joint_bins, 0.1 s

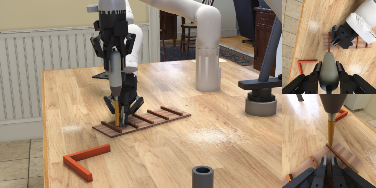R joints -12 65 -48 122 -2 -22 68, 471 13 32, 26 69 -68, 94 -34 0, 8. L joints 23 33 -15 81 9 68 31, 493 62 215, 0 0 -100, -94 -34 0, 36. Camera 678 1230 450, -21 -94 -27, -97 22 -3

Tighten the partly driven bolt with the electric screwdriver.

128 128 128 128 128 128 128 27 128 128 128 129 128 127 128 77
